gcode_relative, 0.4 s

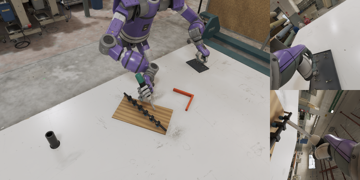R 604 -446 918, 11 -96 -24, 92 0 40, 0, tips 35 64 103, 20 37 69, 5 36 68, -9 33 62. L 443 222 785, 1 -5 -100, -95 -32 0, 0, tips 18 -41 106, 20 -53 107, 6 -45 63, -10 -43 56. Base. Camera 1149 -800 1596, -61 39 -69, 53 85 1

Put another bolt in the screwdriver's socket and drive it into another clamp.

T1 G91 G1 X-10.5 Y75.1 Z-24.8 A10.0 B0.3 C8.5 S0.0
T1 M100 (middle) 0.0 0.2 -1.3
T2 G91 G1 X7.7 Y-19.7 Z2.0 A-11.1 B1.5 C-3.3 S0.0
